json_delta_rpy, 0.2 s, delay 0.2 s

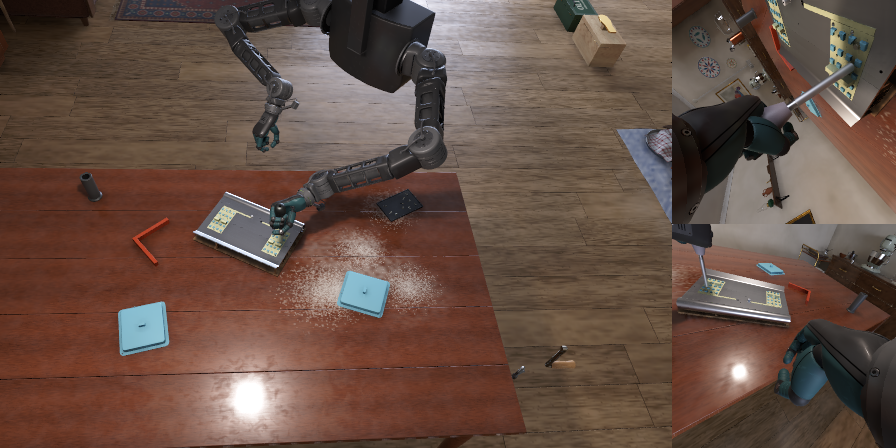R 429 -107 94, 3 28 -96, 99 -13 0, 3, tips 17 34 106, 18 60 108, 7 43 74, -10 40 66. L 721 211 162, 86 50 -12, -49 87 9, 0, tips 36 -63 103, 20 -35 71, 5 -34 71, -9 -31 65. Base. Camera 1348 837 1419, -50 -33 -80, -64 77 8

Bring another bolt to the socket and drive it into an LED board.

{}
